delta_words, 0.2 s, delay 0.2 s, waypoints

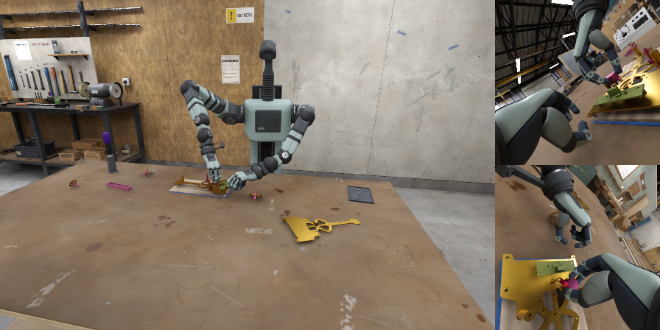R -145 470 1107, -1 100 5, 40 5 -92, 16, tips 12 25 104, 20 52 105, 5 55 105, -9 36 47. L -68 492 1049, -56 82 -13, 66 53 53, 8, tips 15 -25 91, 15 -54 92, 5 -36 62, -8 -34 55. Base. Camera 526, 0 34 94, 100 0 0

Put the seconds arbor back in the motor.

R left 1 down 5 close 14t502514496i499493497m501493498r500499500 L left 1 near 1 ccw 1 open 1t500502500i501501500m500500500r500500500 B500500500
